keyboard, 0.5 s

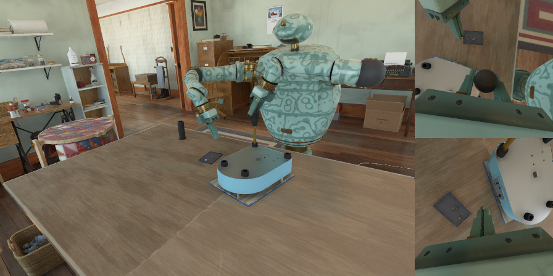R 9 391 1006, 33 93 -16, 48 -31 -82, 3. L 178 284 996, -35 88 32, 68 1 73, 37. Base. Camera 535, -3 37 93, 100 8 0

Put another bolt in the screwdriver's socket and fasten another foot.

R> d8 r27 s24 i1 e19 l7 x3 L> f1 x10
